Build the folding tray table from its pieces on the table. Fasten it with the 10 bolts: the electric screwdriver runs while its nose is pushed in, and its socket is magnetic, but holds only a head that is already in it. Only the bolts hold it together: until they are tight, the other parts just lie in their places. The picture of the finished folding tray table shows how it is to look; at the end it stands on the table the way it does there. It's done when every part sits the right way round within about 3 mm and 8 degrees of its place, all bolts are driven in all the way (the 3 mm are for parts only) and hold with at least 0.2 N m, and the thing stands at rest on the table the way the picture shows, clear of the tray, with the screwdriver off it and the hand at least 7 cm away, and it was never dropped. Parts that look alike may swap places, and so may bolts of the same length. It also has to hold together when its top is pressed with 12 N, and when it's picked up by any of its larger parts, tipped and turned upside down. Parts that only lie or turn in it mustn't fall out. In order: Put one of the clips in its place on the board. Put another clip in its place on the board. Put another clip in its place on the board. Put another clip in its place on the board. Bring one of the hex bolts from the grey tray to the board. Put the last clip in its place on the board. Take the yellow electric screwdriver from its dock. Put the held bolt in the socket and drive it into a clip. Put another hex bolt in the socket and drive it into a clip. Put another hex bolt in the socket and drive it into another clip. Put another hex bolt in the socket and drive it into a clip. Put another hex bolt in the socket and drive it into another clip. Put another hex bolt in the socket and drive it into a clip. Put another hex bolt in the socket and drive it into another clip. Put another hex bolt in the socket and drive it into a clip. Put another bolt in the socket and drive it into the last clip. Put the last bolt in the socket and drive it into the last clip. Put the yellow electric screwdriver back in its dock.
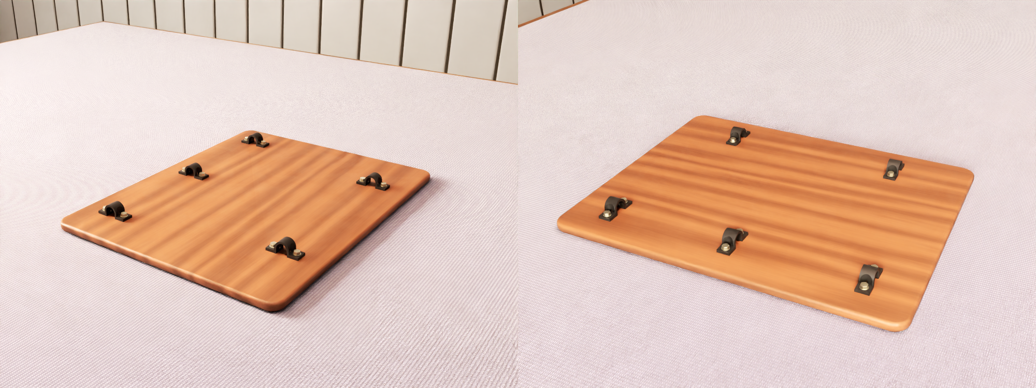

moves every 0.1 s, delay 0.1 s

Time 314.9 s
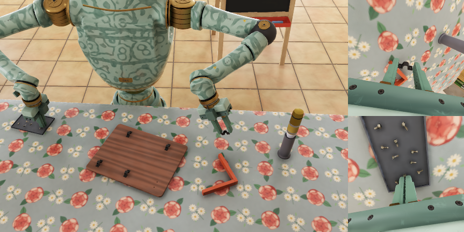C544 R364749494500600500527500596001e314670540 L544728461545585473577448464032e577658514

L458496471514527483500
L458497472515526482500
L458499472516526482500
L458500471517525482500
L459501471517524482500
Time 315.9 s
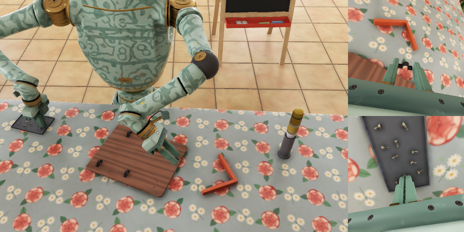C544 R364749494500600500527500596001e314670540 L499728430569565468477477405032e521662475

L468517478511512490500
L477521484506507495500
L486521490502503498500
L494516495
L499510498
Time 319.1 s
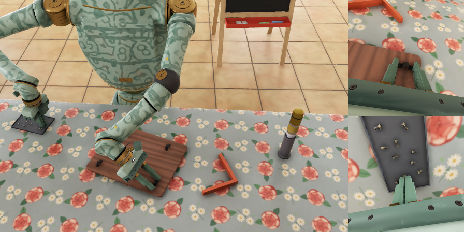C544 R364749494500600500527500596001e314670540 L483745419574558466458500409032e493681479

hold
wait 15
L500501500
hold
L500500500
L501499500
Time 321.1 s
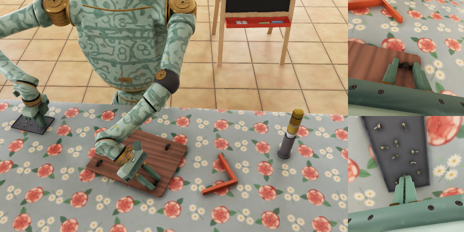C544 R364749494500600500527500596001e314670540 L483745419574558466458500409032e493681479

L501500500
hold
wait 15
L500500500500500500514
hold
hold
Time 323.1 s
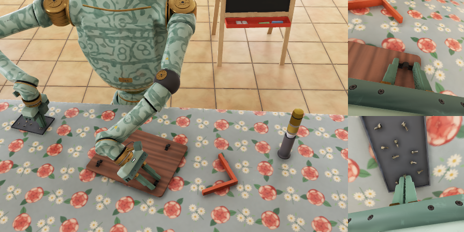C544 R364749494500600500527500596001e314670540 L483745419574558466458500409043e493681479

hold
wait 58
R500499500 L500499500
R500496500 L499496501
R501491500500501500500 L498491501
R503484499500504499500 L499482502500499501500
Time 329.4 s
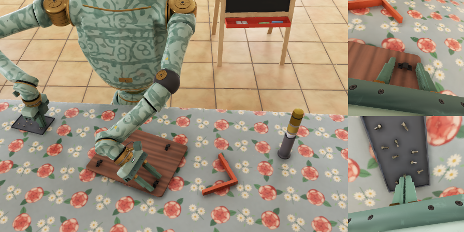C544 R364749494500600500527500596001e314669540 L483745419574558466458500409046e493681479

R507478498501509498500 L503474502499497503500
R514474494502519496500 L513468498496495506500
R522474491504529494500 L523466495494492509500
R529478487506536492500 L533467494492489512500
R533483485507539491500 L538469495491486515504
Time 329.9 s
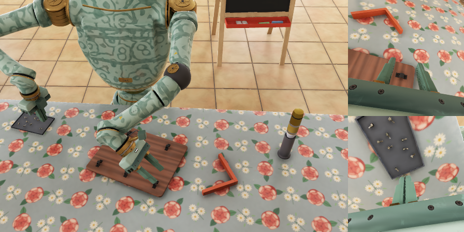C544 R370737491506600502552495585001e314666537 L487731418571563467464492407046e504671475

R535486484508540492500e511496475 L541471495491485516500
R536489484510541492500 L543472495491484516512
R537491483511541493500 L544473497491484515500
R538493483513541493500 L544475500492484514505
R538494484514540493500 L544475502493483514500
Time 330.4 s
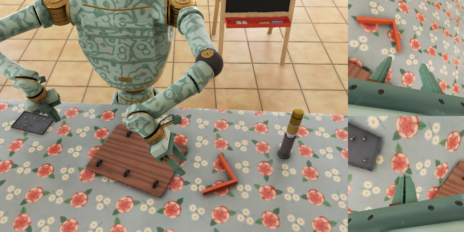C544 R388730482524597508593474525001e320665524 L508716416559576473495470405061e530660477

R537496484516539494500 L543476503494483514500
R537498484517539494500 L543477505494483514500
R537499483518538495500 L544478507495482514500
R537500484520537495500 L545479510496481514500
R537502484521537495500 L545480512496481513500
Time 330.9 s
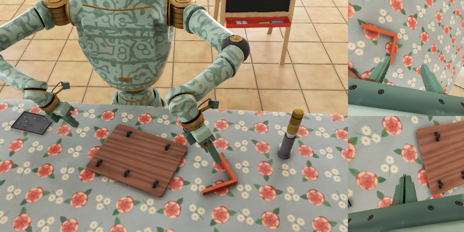C544 R408728473542590513581470449001e330667511 L532704417544587480534463413066e551653486

R536504485522536496500 L545482514496481512500
R536506486521532496500 L544482515497481512500
R535509487517525497500 L544483517498480512500
R533514488512518498500 L543483520499480512500
R528519491506510499500 L543484522499480512500
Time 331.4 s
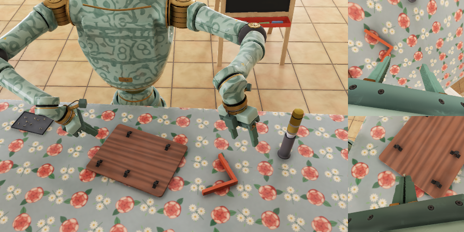C544 R428731464557580516534495406001e342670500 L556694424528595487570471434066e565650499

R522522494 L543485523500480511500
R513523497 L542486525501480510500
R506523499 L542487527502480510500
R501518501500500500500 L541488529502480510500
R500513501e503504499 L540490529502480509500
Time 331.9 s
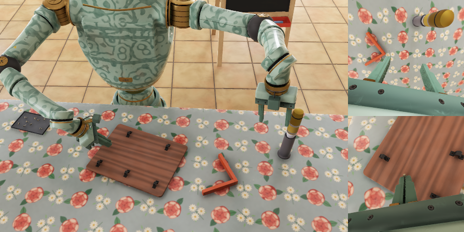C544 R438742461559579516526500403001e352678496 L579686437511599495593488465066e574648510

R499508500 L540494529503484507500e507496514
R499505500 L538498527503489505500
R499502501 L531506522501493503500
R500503502 L521513516
L511514509
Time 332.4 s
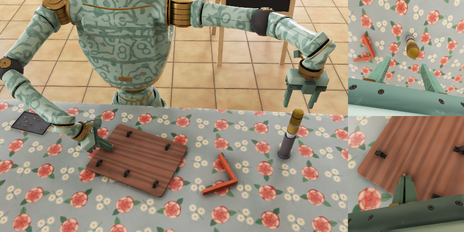C544 R438746461559579516526500403001e353679496 L599685451499600500600501490066e578647518

L504510503
L501505501
hold
hold
hold
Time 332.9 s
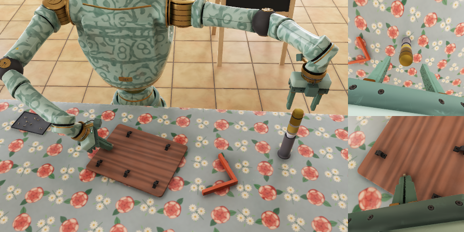C544 R438746461560579516526500403001e353679496 L602689453499600500600501491066e580649520

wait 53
L500501500
L500505500
L500512500
L500521501
L500529501499500499500
L500533501
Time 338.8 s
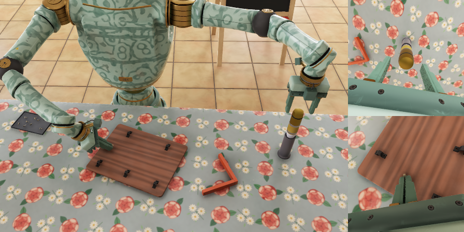C544 R438746461560579516526500403001e353679496 L602695453499600500600501491066e580651521

L500532500
L500528500
L500522501
L500514501
L500507500
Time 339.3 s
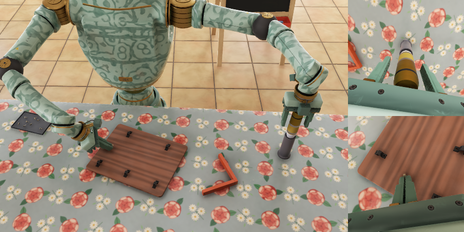C544 R438746461559579516526500403001e353679496 L602710453500600500600500491066e581655523

L500503500
hold
hold
L500499500500500500492
hold
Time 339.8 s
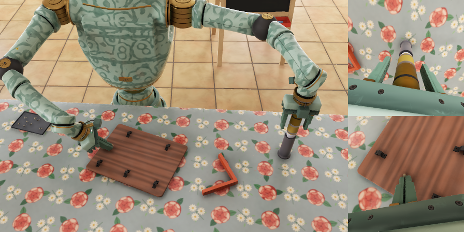C544 R438746461559579516526500403001e353679496 L602713453500600500600500491066e581656523

hold
L500500500
L500500500500500500464
hold
hold
